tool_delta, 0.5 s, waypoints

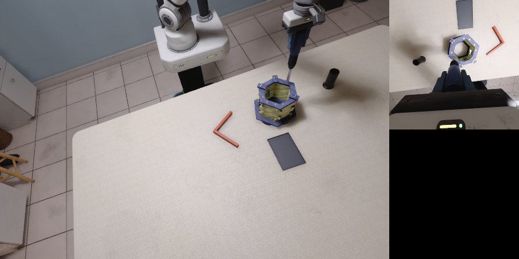R 249 606 671, -2 100 -5, -97 -3 -24, 34. Base. Camera 937, -15 85 51, 98 17 0

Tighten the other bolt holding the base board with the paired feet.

R500503502502499500486 B500500500
